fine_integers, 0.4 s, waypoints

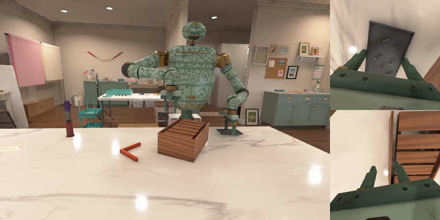R 399 -200 187, 0 0 -100, 34 94 0, 48. L 316 233 27, 0 0 -100, -100 1 0, 96. Base. Camera 1358 -336 417, -97 11 -23, 10 99 2
39925,-20043,18699,5427,30936,-9,4768,31558,23275,2738,22115,-22242,5,9584,0,0,0

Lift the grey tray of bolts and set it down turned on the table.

39910,-20070,18699,5428,30935,-4,4768,31506,23183,2005,22090,-22243,13,8560,-6,20,5
